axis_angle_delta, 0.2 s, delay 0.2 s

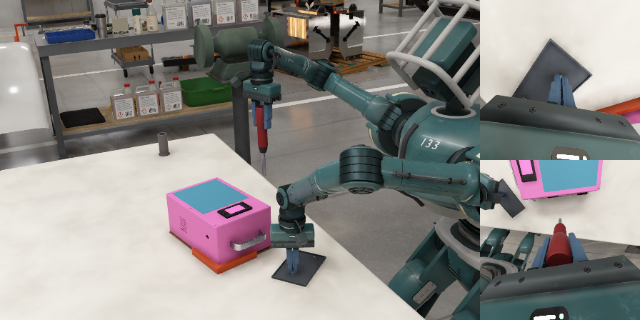R 418 -341 326, 2 2 -100, 50 -87 -1, 34. L 422 -54 17, 0 0 -100, 96 -27 0, 1. Base. Camera 792 1140 833, -19 -91 -38, -97 22 -5

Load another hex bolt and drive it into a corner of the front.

right position: 0.0 0.0 0.1; rotation: -0.95 -0.08 -0.32 0.2; gripper: 0.0
left position: 0.0 -0.1 1.6; rotation: -0.42 -0.66 0.62 0.1; gripper: 0.0
base: 0.0 0.0 0.0
